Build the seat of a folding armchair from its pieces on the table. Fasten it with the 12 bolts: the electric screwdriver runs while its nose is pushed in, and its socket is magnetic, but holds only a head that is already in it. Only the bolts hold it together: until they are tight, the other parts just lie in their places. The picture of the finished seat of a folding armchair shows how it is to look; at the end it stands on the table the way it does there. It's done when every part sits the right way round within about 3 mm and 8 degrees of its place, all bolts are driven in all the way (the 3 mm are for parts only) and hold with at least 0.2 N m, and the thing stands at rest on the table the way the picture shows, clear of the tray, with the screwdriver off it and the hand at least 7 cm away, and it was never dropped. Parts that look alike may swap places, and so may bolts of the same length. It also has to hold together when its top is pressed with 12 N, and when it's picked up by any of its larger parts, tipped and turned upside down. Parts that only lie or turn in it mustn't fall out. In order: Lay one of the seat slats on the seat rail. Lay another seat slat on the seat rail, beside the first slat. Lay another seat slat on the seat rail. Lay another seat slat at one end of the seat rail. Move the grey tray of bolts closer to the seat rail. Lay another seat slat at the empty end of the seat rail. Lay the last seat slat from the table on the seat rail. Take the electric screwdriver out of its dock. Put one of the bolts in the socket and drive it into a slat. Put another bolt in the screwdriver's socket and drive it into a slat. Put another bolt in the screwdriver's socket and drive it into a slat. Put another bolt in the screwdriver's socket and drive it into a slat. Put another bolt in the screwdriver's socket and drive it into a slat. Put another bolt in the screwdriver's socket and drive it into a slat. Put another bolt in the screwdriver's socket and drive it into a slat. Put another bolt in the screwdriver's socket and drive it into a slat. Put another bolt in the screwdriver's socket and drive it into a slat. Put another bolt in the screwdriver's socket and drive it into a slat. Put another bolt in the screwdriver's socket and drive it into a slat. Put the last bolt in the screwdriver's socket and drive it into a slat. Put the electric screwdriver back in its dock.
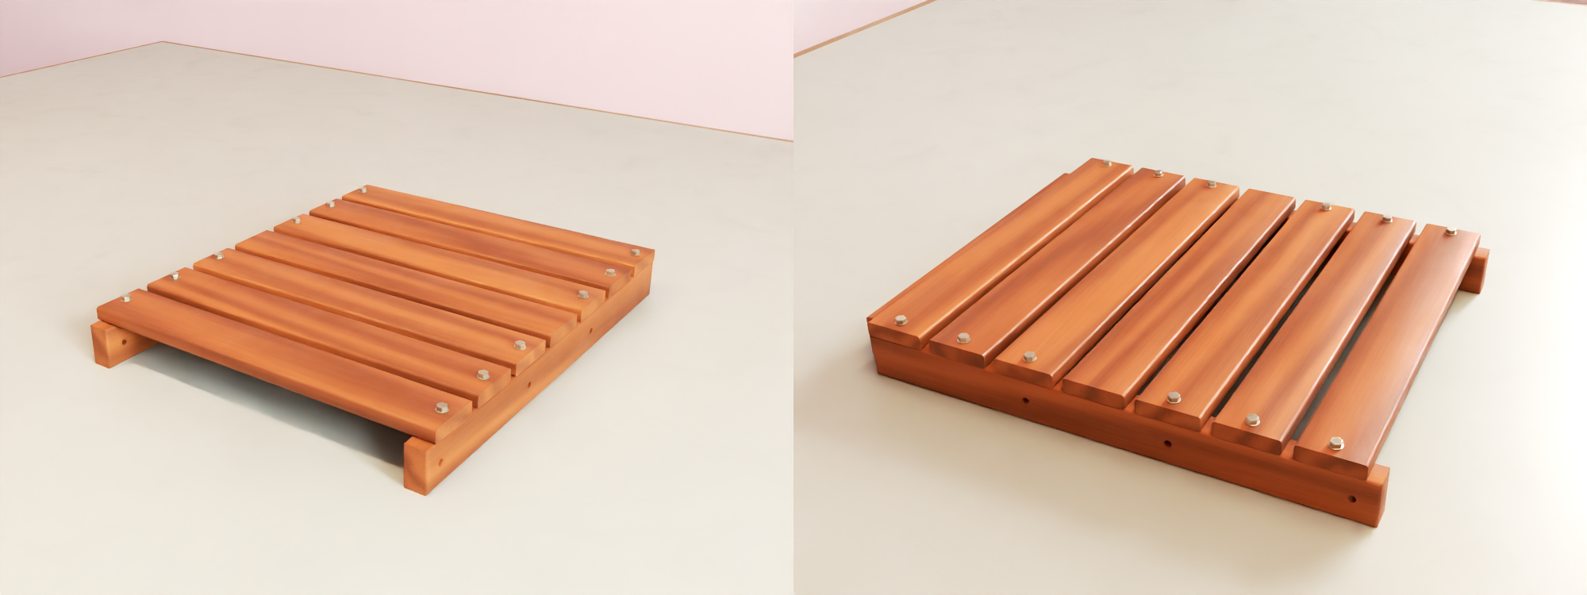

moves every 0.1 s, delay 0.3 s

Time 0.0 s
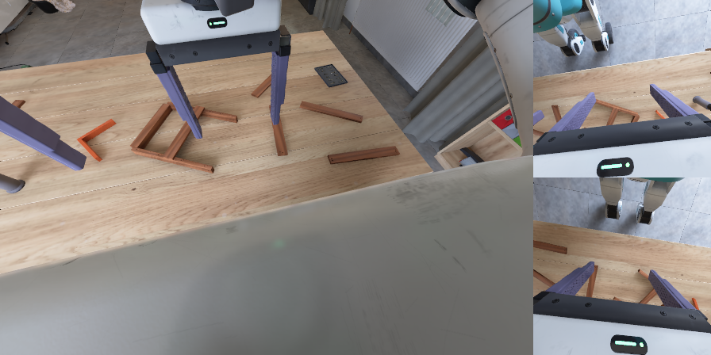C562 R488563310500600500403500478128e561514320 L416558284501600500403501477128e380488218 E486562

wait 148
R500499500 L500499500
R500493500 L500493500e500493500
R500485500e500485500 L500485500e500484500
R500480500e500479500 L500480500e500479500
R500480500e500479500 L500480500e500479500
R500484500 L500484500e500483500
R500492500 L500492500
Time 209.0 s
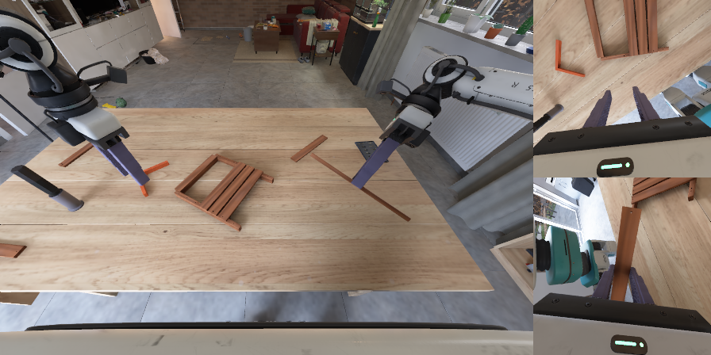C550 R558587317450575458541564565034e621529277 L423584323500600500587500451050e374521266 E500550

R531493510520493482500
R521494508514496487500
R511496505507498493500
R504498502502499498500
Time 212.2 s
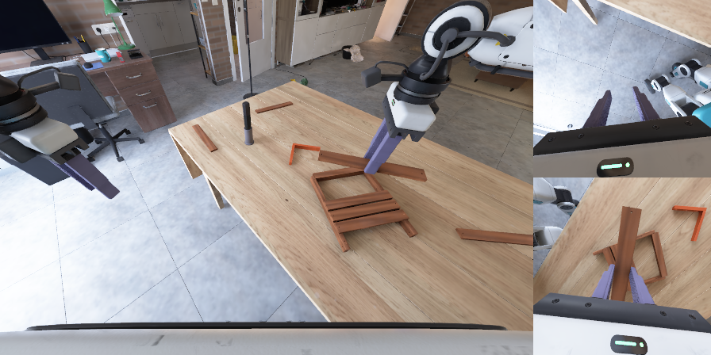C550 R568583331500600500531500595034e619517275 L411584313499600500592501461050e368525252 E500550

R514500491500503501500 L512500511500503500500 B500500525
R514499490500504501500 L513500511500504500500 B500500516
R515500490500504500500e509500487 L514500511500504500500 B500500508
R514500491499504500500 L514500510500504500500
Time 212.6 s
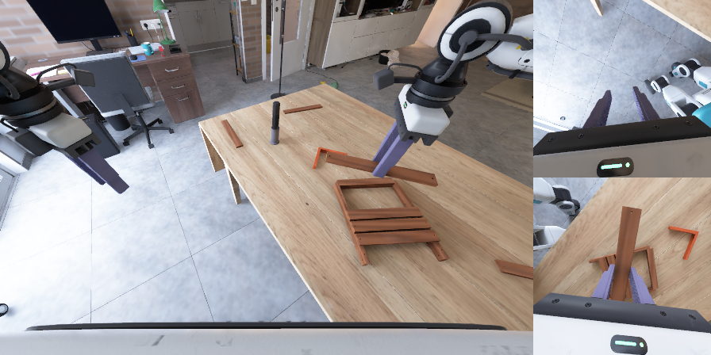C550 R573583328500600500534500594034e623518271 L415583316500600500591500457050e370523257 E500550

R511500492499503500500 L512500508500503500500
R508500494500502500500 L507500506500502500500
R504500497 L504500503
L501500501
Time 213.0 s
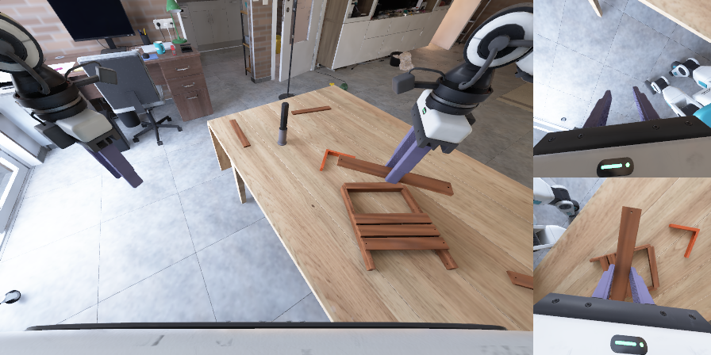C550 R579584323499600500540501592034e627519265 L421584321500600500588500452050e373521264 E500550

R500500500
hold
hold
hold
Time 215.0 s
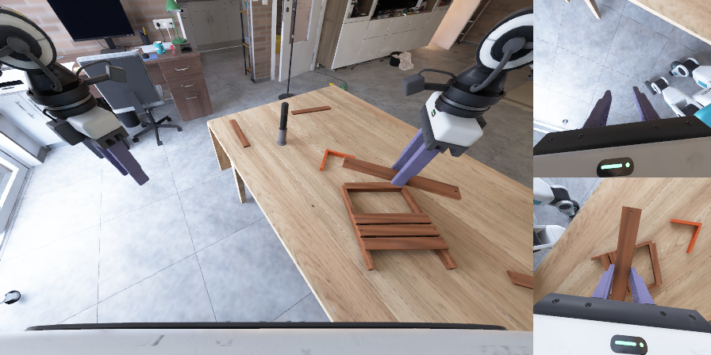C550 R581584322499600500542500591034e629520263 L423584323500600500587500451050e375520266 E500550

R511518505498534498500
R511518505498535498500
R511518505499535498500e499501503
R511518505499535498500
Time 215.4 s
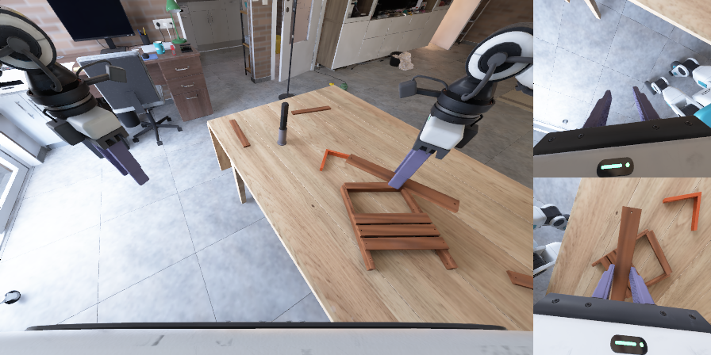C550 R584589323500600498565502576034e629522263 L423584323500600500587500451050e375520266 E500550

R511518505498535498500
R512518504498535498500
R512518504499535497500
R512518504498535496500
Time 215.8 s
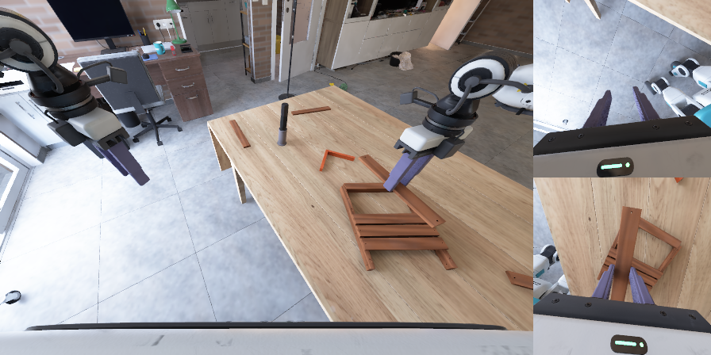C550 R590597325501600494595501531034e628524265 L423585323500600500587500451050e375520266 E500550

R512518505498535496500e496502507
R512518505498535496500
R512517505498535495500
R512518505498535494500
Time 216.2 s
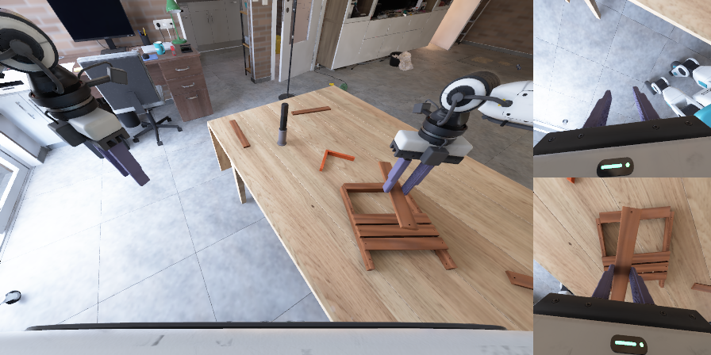C550 R596607326501599490596496471034e627527267 L423585323500600500587500451050e374520266 E500550

R512518505499535494500
R512518505499535495500
R511518505498534495500e493504510
R510519505498533495500
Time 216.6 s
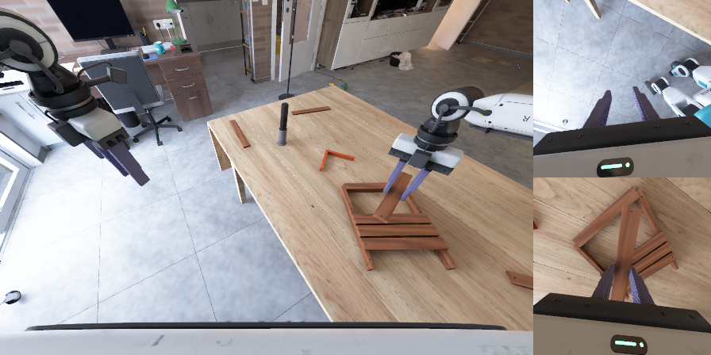C550 R600614327501599486571489430034e625528271 L423585323500600500587500451050e374520266 E500550

R508522505499527496500
R506526503499518497500
R503524502500509498500
R501518501500503499500
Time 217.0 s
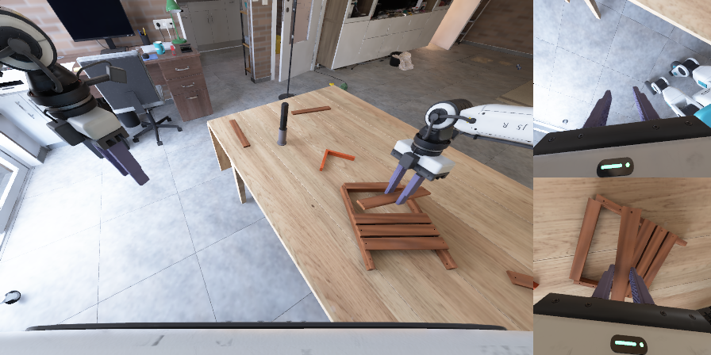C550 R605623329500598482518482403034e623530274 L423584323500600500587500451050e375520266 E500550

R500510501
R500503500
hold
hold
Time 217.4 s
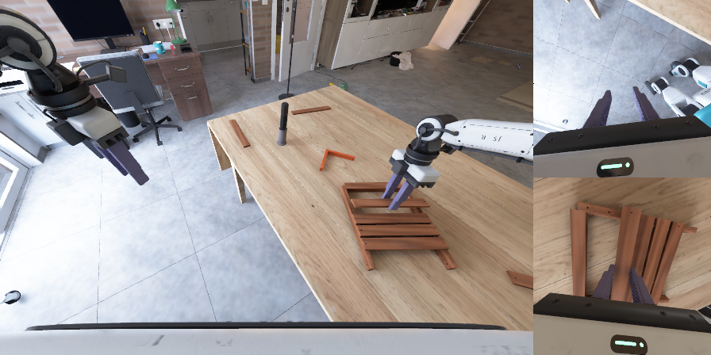C550 R607633330500598481499481402034e621535278 L423584323500600500587500451050e375520266 E500550

hold
hold
hold
hold
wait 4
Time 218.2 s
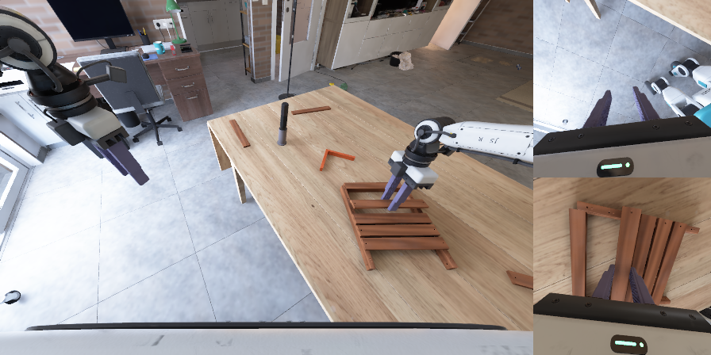C550 R607634330500598481500481402034e620536278 L423584323500600500587500451050e375520266 E500550

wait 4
R499503500
R499505499
R499504499
R500503499
R500503500
R500504500
R499503500
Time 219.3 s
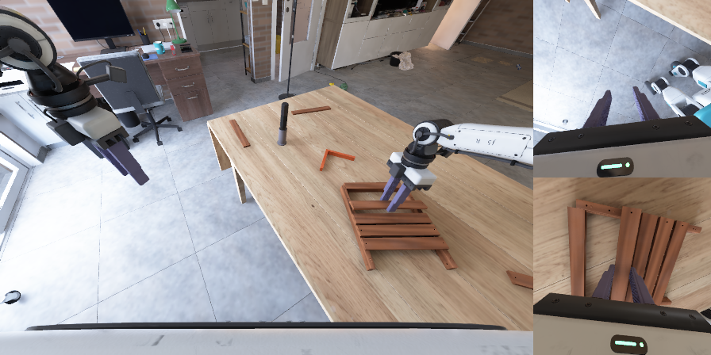C550 R606635330500598481500481402034e620536278 L423584323500600500587500451050e375520266 E500550

R500502500
hold
R501501500
R500502500
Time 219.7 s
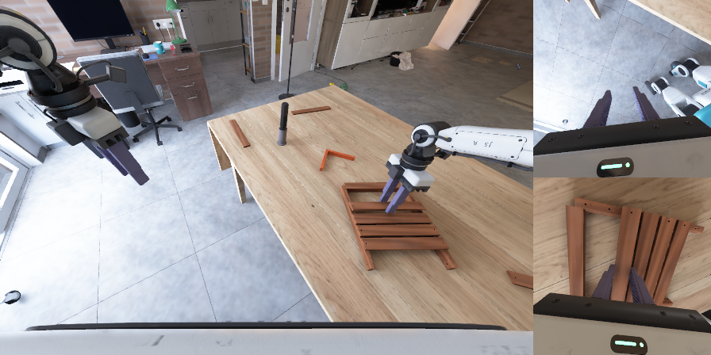C550 R606637330500598481500481402034e620537278 L423584323500600500587500451050e375520266 E500550

hold
R500501500
hold
R500501500
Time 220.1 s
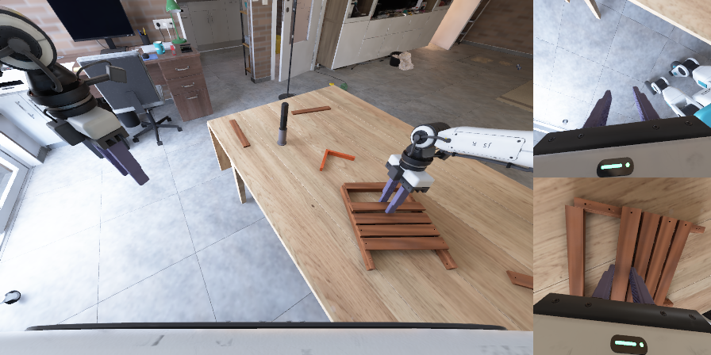C550 R606637330500598481500481402034e620537279 L423584323500600500587500451050e375520266 E500550

R500501500500500501514
R500501500500500501505
hold
hold
hold
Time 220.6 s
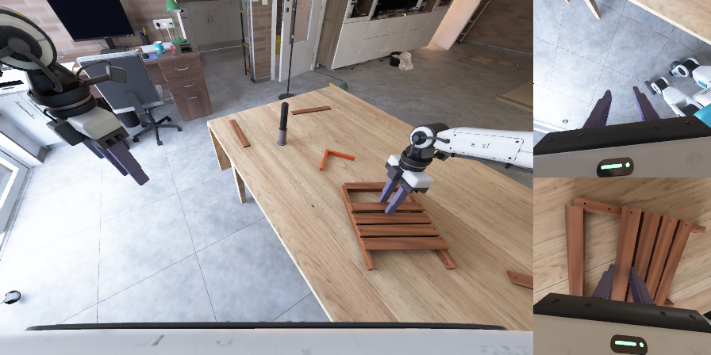C550 R606638330500598481500481402034e620537279 L423584323500600500587500451050e375520266 E500550

hold
hold
R500500500
R500499499
hold
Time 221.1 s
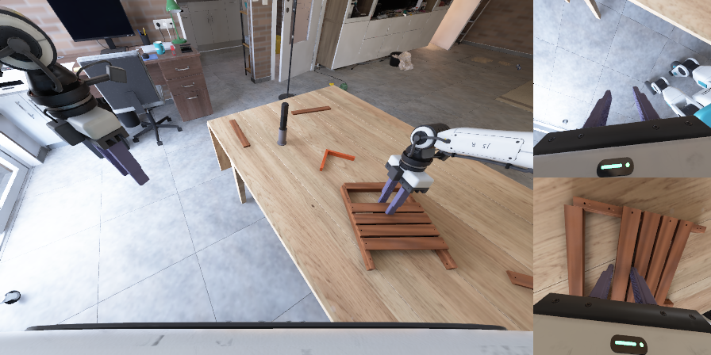C550 R607638330499598480500480402040e620538279 L423584323500600500587500451050e375520266 E500550

R500499499
R500499499
hold
R500499500
R500498501
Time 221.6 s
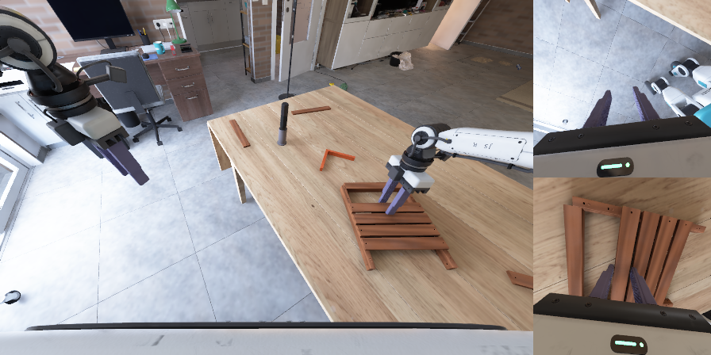C550 R606637330499598481500481402039e620537278 L423584323500600500587500451050e375520266 E500550

hold
R500499501
hold
hold
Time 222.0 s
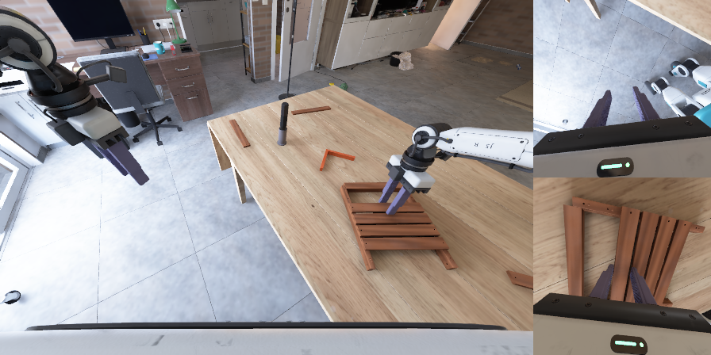C550 R607637329499598481500481402039e621537278 L423584323500600500587500451050e375520266 E500550

hold
R500498500
R500492501501500500500
R499484501504500500507
R498478500509500500500
R496476499512500500510
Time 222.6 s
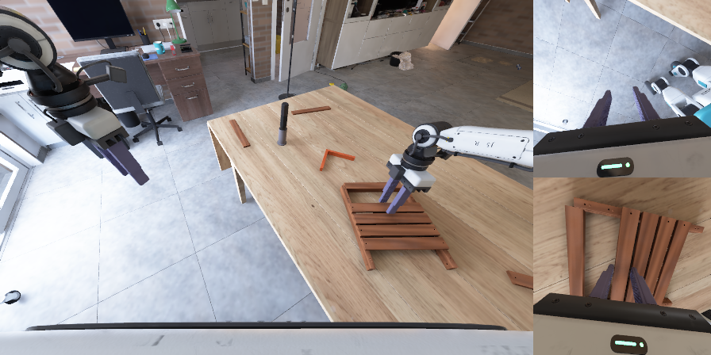C550 R607636330499598481500481402039e620537278 L423584323500600500587500451050e375520266 E500550

R496481499511500500500
R497488500507500500500
R498495500503500500500
hold
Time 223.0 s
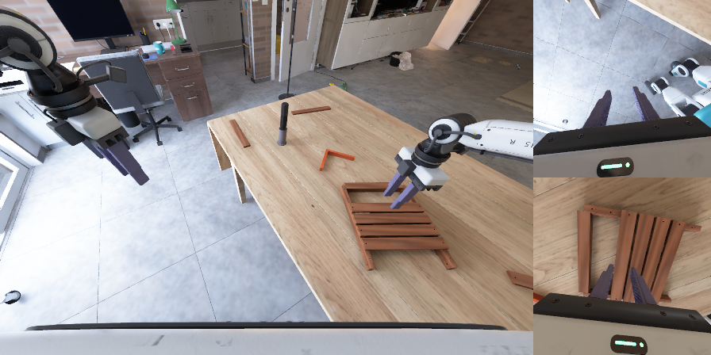C550 R605627330500600495500495400045e627532269 L423584323500600500587500451050e375520266 E500550

hold
hold
hold
hold
hold
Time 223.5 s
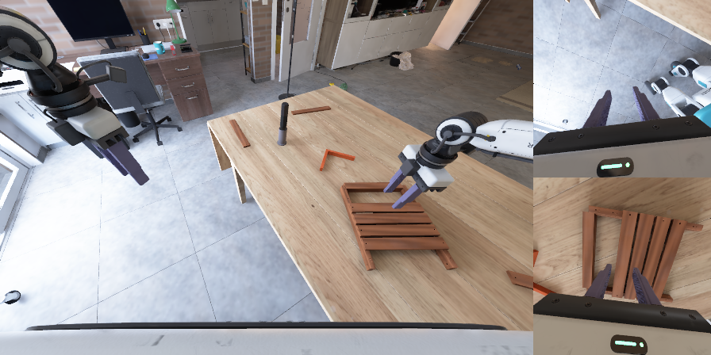C550 R605625330500600500500500400049e629531265 L423584323500600500587500451050e375520266 E500550

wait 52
R500498500
R500492499e500494498
R497484498
R490474495
R482468491
R476464488
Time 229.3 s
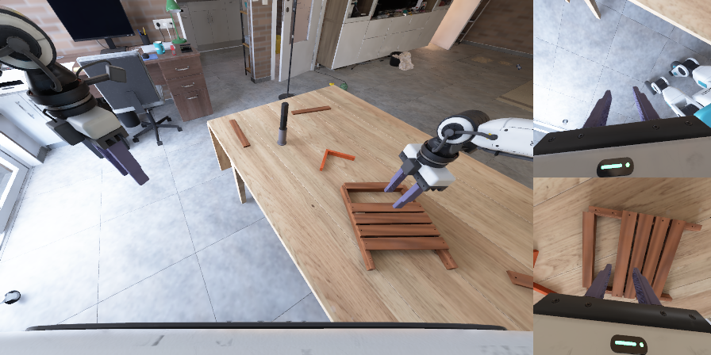C550 R605622330500600500500500400049e629529265 L423584323500600500587500451050e375520266 E500550

R473461488
R474461489
R475461489
R476463490
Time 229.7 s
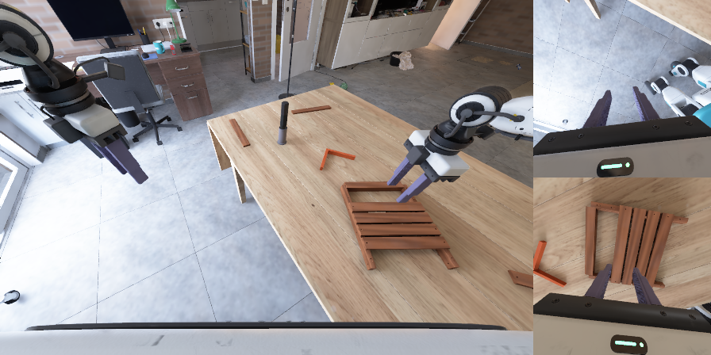C550 R597608326500600500500500400049e630525261 L423583323500600500587500451050e375520266 E500550

R478468492e495484504
R484476494
R490483496
R495492498
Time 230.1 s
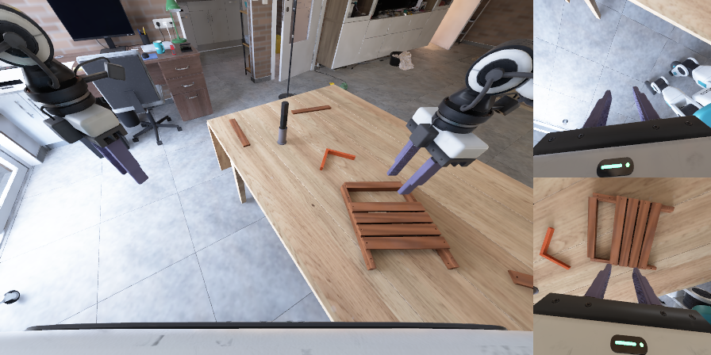C550 R586591322500600500500500400049e629520261 L423583323500600499587500451050e375520266 E500550

hold
hold
hold
hold
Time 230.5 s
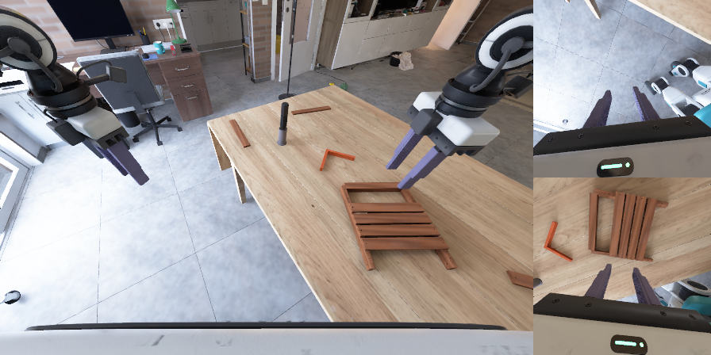C550 R581584320500600500500500400049e628517262 L423584323500600499587500451050e375520266 E500550

R499500501 L499500499 B500500506
R494500504500499500500 L494500496500498500500 B500500518
R486500509500496500500 L487500490500496500500 B500500532
R480499513500495500500 L481501485500495500500 B500500545
R478499514500495500500 L480500484500495500500 B500500556
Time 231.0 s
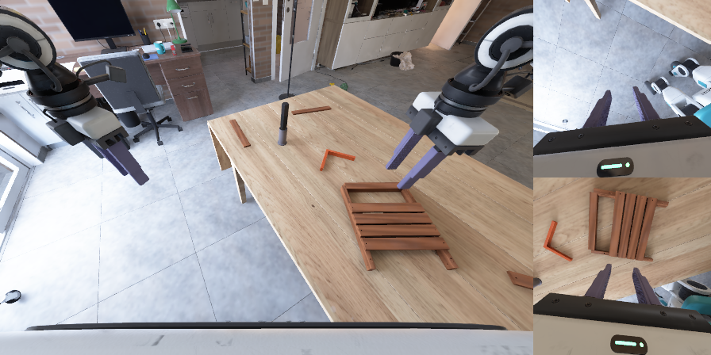C550 R581584320500600500500500400049e628517262 L423584323500600499587500451050e374520266 E500550

R480500513500495500500 L482500485500495500500 B500500564
R484500510501496500500 L485500487500496500500 B500500569
R488500507501497500500 L490500490500497500500 B500500570
R493500504 L495499494 B500500568
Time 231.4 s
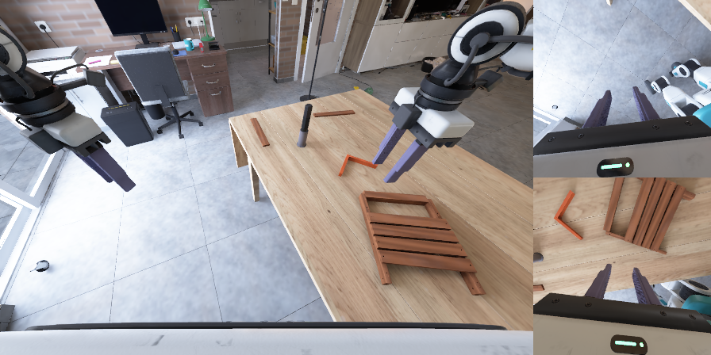C550 R573584325500600499507499400049e623514270 L416584317500600500590500457050e370523258 E500550

R499500501 L499500499 B500500564
R505500498 L504500504499501500500 B500500556
R510500494500502500500 L509500508499502500500 B500500546
R515500491500504500500 L513500511500504500500 B500500533
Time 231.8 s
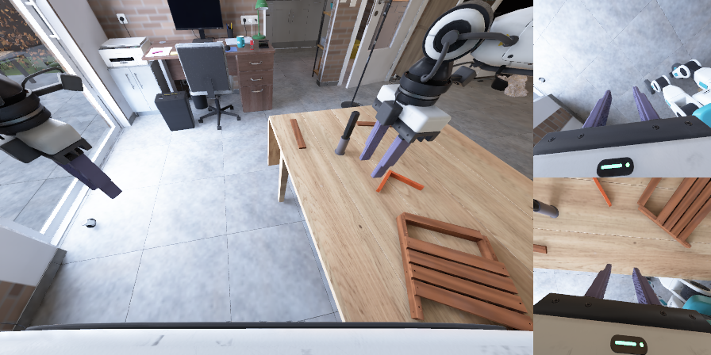C550 R568584328500600499511499401049e619513274 L411584313500600500592500461050e368526252 E500550

R520500489500505500500 L517500514500505501500 B500500519
R522500486500506500500 L520500517500506501500
R521500486500505501500 L520499516500505500500
R516500489500504500500 L515500511500504500500
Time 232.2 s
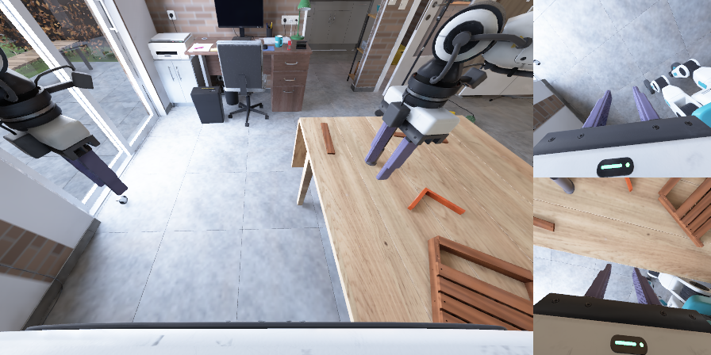C550 R572584326500600500508500400049e622514271 L415584316500600500591500458050e369524256 E500550

R508500494 L508500506
R502500498
R501500499e500497498 L501500501
Le500497499
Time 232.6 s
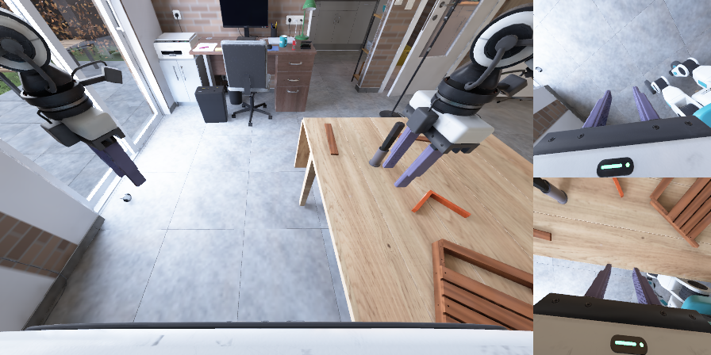C550 R580584320500600500501500400049e627517263 L422584322499600499587500451050e374521265 E500550

hold
hold
hold
L500500500 B499500500
